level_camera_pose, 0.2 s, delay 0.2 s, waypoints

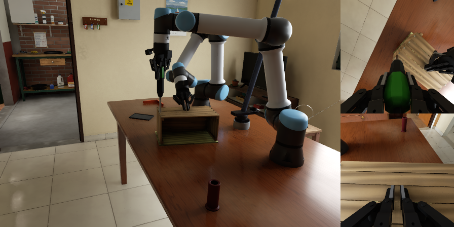R 94 379 1277, 15 64 -75, -98 0 -20, 10. L -45 194 1194, -3 100 2, 63 0 78, 33. Camera 561, 1 31 95, 100 -2 0
R523595569515564425402500480010 L489549548497600502563500578033

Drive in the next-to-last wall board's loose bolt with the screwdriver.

R523595569516565425402500479010 L488549551497600503563500578024
